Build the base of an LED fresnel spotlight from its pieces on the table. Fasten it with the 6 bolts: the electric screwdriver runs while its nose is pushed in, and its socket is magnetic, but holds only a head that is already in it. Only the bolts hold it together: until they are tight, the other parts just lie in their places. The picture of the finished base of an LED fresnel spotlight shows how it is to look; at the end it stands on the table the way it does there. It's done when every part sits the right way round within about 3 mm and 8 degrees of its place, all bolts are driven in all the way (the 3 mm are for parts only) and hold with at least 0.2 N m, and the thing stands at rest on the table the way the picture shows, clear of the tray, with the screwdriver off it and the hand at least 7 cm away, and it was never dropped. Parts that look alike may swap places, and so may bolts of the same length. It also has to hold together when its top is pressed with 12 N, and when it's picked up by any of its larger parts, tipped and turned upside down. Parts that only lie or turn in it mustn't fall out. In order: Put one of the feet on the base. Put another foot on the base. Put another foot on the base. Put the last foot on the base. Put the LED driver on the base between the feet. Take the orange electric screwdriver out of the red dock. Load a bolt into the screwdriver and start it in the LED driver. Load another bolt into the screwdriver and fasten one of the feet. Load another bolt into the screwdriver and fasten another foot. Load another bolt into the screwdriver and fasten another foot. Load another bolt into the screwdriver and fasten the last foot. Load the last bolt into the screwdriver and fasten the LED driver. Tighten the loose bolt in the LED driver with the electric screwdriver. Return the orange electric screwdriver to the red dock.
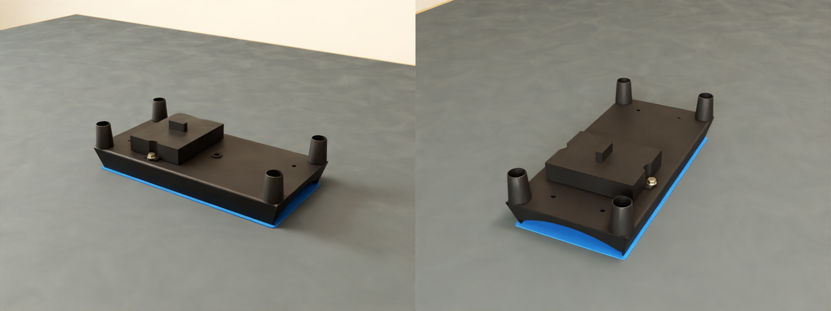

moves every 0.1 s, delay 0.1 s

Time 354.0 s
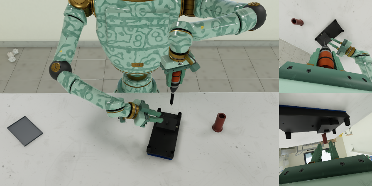C546 R523724430585550517480501598028e418684461 L533675431500600500406500466037e600620461

R450492501493497515500 L481535508e488523487
R448490503492496518500e466461497 L483537508
R447488504492495520500 L486536507
R447486505492494520505 L489532506
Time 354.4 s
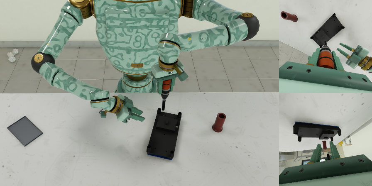C546 R502722430572568513476507597028e402672461 L525690434501600500406501466037e595629456

R446487507492493520500 L492530505
R446487507492491519500 L496524502
R447487506491488517500 L499516501
R448486505491486515500 L500509501
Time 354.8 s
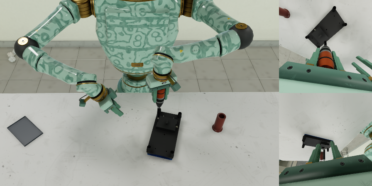C546 R478716432549587509464511593033e390656464 L521703435501600500406501466037e592637454

R447486506492485514500
R447485507492483513504 L500500501
R448484506493480512500
R448484505494479511500
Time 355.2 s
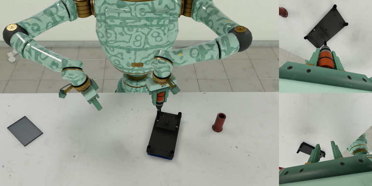C546 R458710434531595505445513582036e380648472 L521706435500600500406500466037e592639453

R448486505494478509500
R449488506495476508500
R450488507496475508500
R451487506496475508505
